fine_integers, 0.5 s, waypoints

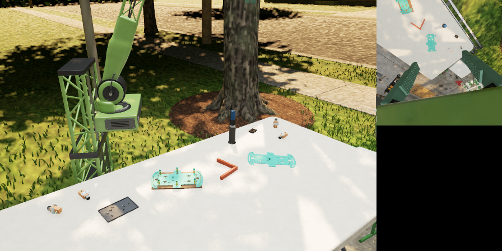R 766 27 1566, 1 -1 -100, 0 100 -1, 104. Base. Camera 341 -1572 1641, 6 91 -41, 100 -8 -2
76595,2667,156632,-12,31325,-149,10400,0,0,0

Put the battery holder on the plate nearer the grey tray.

76586,2725,156652,37,31321,-128,10400,-899,-579,392
